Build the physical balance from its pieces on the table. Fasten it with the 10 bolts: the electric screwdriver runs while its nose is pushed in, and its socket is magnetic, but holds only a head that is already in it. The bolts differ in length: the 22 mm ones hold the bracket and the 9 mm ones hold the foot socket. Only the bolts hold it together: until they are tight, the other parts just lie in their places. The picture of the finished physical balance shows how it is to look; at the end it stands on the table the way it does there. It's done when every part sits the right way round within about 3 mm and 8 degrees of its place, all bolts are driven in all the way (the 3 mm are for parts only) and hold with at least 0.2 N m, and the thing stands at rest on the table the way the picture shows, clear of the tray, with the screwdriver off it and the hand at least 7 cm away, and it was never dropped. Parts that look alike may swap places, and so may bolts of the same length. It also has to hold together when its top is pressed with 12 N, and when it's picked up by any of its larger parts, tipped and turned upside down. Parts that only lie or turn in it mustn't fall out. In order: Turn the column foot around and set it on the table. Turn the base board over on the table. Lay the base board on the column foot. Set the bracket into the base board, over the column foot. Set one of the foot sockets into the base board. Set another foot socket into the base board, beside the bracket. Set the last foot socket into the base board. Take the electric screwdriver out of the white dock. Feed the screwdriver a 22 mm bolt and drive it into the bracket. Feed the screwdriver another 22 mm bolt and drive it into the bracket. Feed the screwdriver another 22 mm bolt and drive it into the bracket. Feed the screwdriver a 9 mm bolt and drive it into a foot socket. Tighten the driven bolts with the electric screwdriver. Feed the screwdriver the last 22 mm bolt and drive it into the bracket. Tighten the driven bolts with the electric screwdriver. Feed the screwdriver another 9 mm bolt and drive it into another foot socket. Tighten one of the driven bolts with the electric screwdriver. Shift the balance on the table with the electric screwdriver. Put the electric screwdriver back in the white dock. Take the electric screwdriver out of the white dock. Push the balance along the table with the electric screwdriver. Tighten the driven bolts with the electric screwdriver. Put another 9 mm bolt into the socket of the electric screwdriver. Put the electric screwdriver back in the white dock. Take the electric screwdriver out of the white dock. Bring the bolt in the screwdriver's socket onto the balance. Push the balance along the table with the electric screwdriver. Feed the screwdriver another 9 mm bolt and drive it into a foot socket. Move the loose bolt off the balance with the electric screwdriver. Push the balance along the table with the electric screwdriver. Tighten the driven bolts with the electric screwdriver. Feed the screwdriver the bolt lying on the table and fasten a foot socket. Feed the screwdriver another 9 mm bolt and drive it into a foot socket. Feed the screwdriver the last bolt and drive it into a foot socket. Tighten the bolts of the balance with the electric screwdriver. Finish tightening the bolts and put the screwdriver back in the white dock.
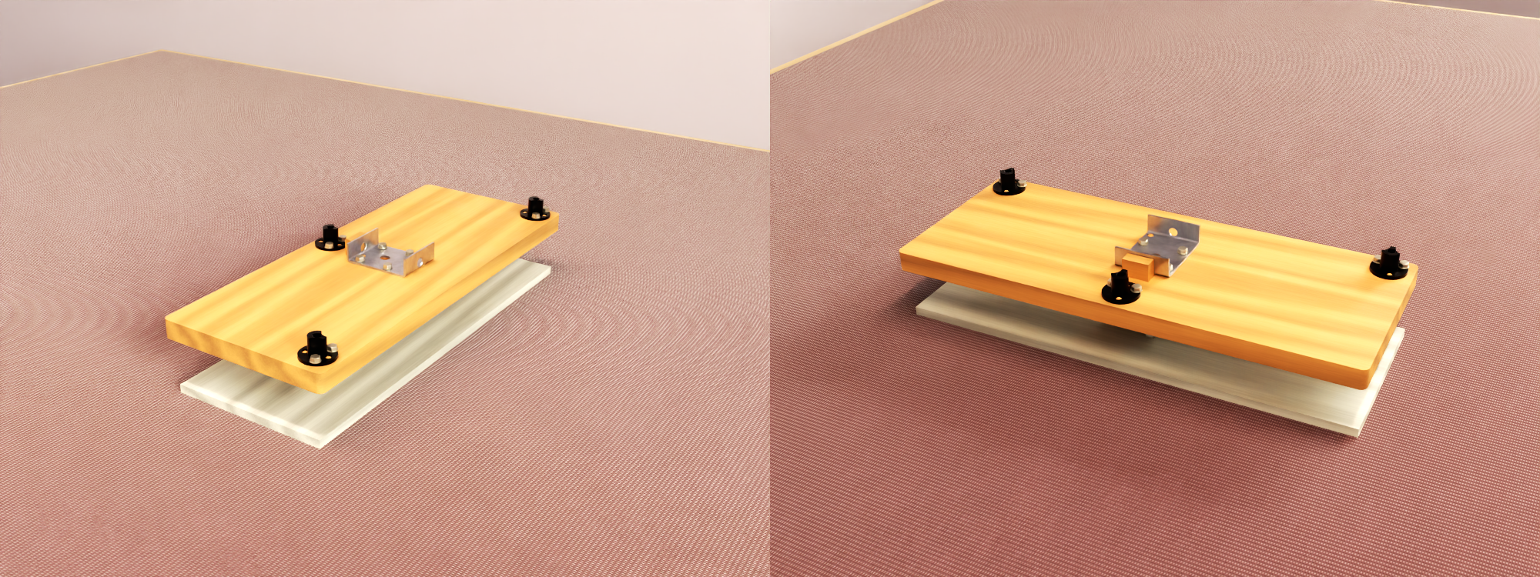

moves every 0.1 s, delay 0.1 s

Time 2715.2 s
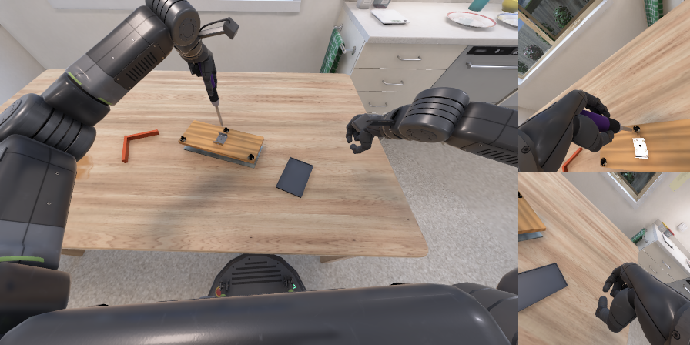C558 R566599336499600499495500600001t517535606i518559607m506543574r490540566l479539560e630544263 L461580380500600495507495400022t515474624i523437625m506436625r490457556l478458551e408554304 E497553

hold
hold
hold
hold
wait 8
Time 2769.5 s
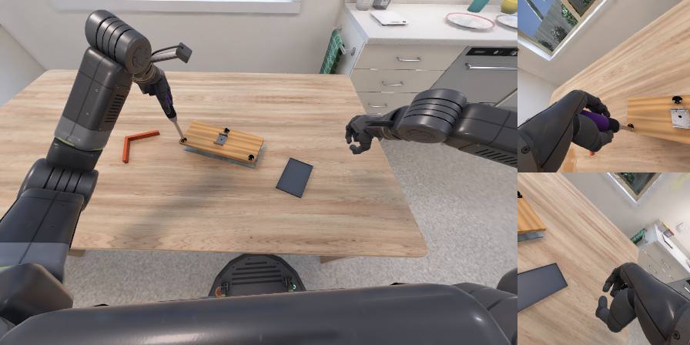C557 R573595337500600500494500600001t517535606i518559607m506543574r490540566l479539560e637539264 L435580365492600496532499405023t514473624i524436625m506435625r490457556l478458551e404574292 E497553

L500507499
L499505499
L499503499
hold
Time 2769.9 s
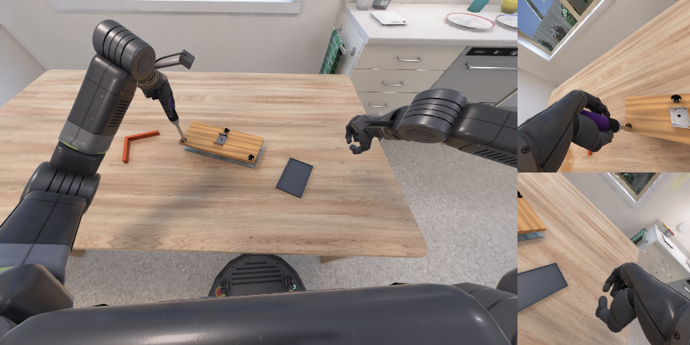C558 R566600337500600499495500600001t517535606i518559607m506543574r490540566l479539560e630544263 L429588365492600496531499405023t514473624i524436625m506435625r490457556l478458551e397581292 E497553

L500500499
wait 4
Lt502476492i498513495m500511495
L499503499t503470489i497516494m500514494
L499507499t503469488
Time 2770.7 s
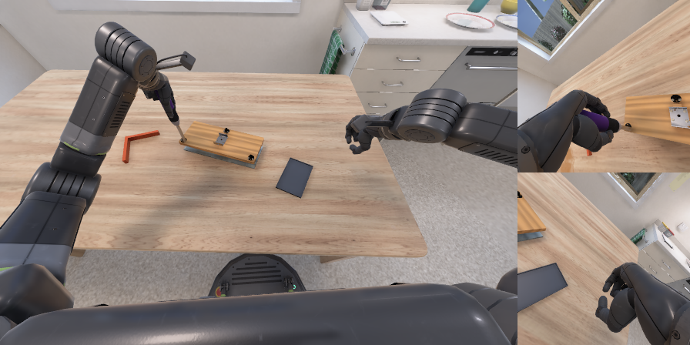C557 R573595337500600499494500600001t517535606i518559607m506543574r490540566l479539560e637539264 L436583365492600496532499405023t514473624i524436625m506435625r490457556l478458551e404577292 E497553

L499510498
L498511498i498516494
L498510499
hold
